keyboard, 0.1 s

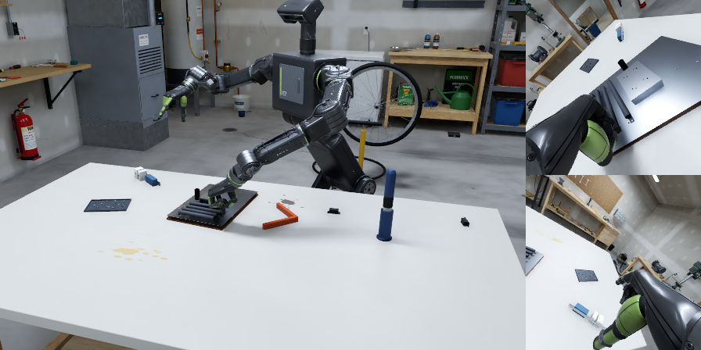R -366 458 1838, -22 94 -26, -62 -34 -70, 72, tips 15 -12 123, 15 106 123, 6 43 75, -10 40 66, -21 39 59. L -133 681 1417, 0 100 1, 93 0 -37, 0, tips 21 -44 80, 18 -47 124, 6 -43 74, -10 -41 66, -22 -39 59. Base. Camera 1476, 0 36 93, 100 0 0

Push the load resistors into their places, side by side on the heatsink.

L> d1 r1 s1
